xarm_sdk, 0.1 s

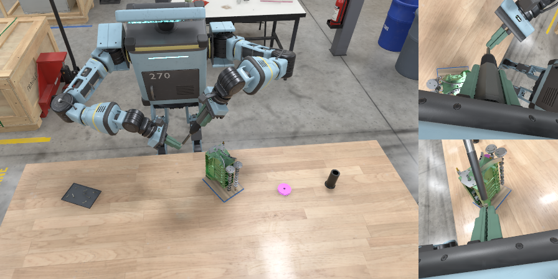R 457 19 247, 14 78 -61, 98 -17 0, 2. L 475 120 402, -9 -49 -87, -93 -28 25, 31. Base. Camera 1338 77 1191, -69 6 -72, 9 100 0
right.set_servo_cartesian([456.6, 19.0, 247.3, -179.7, -52.4, 79.7])
right.set_gripper_position(13)
left.set_servo_cartesian([474.7, 119.6, 401.7, 163.9, -25.2, -66.2])
left.set_gripper_position(237)
base.move(0.0, 0.0, 0.0)

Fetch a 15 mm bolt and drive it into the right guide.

right.set_gripper_position(0)
left.set_servo_cartesian([474.9, 119.6, 402.6, 163.8, -25.4, -66.2])
left.set_gripper_position(0)
